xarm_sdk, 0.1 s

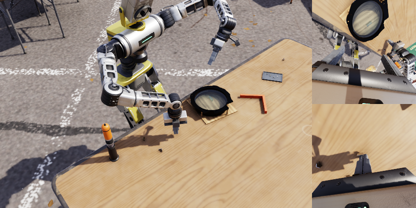R 453 -189 37, 0 1 -100, 68 73 1, 0. L 400 185 235, -10 -50 -86, 38 -82 43, 110. Base. Camera 1128 -946 1188, -53 50 -68, 74 67 -8
right.set_servo_cartesian([453.1, -188.8, 37.5, 179.6, -0.4, 136.9])
right.set_gripper_position(0)
left.set_servo_cartesian([400.3, 185.3, 234.8, 153.3, 15.4, 17.0])
left.set_gripper_position(850)
base.move(0.0, 0.0, 0.0)

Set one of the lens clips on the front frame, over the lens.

right.set_servo_cartesian([453.2, -188.3, 48.1, 179.6, -0.4, 136.9])
right.set_gripper_position(3)
